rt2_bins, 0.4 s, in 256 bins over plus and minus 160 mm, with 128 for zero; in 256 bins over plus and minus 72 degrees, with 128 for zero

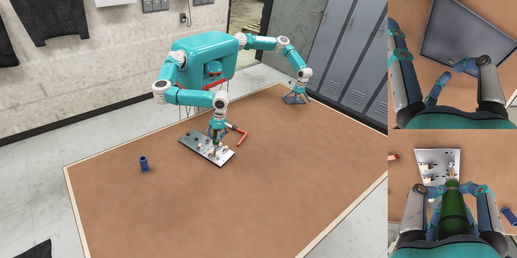R 518 -366 166, -1 -4 -100, -58 -81 4, 28, tips 0 -21 121, 22 0 122, 0 20 123, -19 0 122. L 485 470 26, 0 -1 -100, -58 81 0, 11, tips 0 12 111, 93 0 111, 0 -12 111, -96 0 109. Base. Camera 1071 -954 895, -60 48 -65, 63 78 0

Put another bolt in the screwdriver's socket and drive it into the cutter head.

0 128 128 123 128 128 128 229 128 128 128 128 128 128 128 128 128 128 129 129 128 128 128 128 128 128 233 128 128 128 128 128 128 128 128 128 128 128 128 128 128 128
